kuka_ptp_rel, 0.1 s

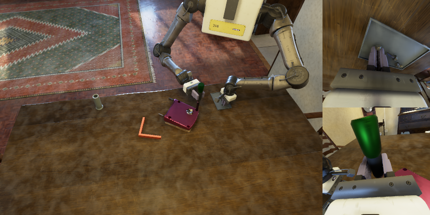R joints 15 29 -44 110 -132 9 -16, 487 -31 177, 63 77 0, 77 -63 1, 29. L joints 66 33 -114 115 54 -68 -130, 343 121 16, 0 0 -100, -69 -72 0, 5. Torso joints 615. Base. Camera 1345 86 1095, -59 -24 -77, -37 93 -1

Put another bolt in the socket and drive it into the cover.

R: PTP_REL {A1 0.02, A2 0.02, A3 -0.05, A4 -0.04, A5 0.03, A6 -0.06, A7 -0.02}
R: GRIP(17.7)
L: GRIP(0.0)
